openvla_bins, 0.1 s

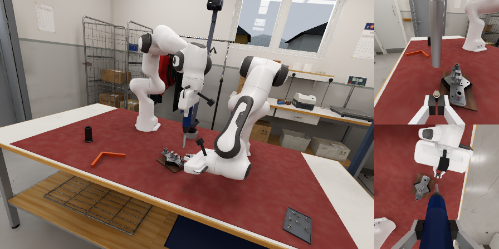R 5 -54 813, -14 93 35, -31 30 -90, 34. L 3 159 875, -86 -11 49, 51 -24 83, 3. Camera 576, 13 -93 -35

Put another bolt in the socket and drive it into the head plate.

128 130 129 128 128 128 77 124 127 130 128 128 128 1
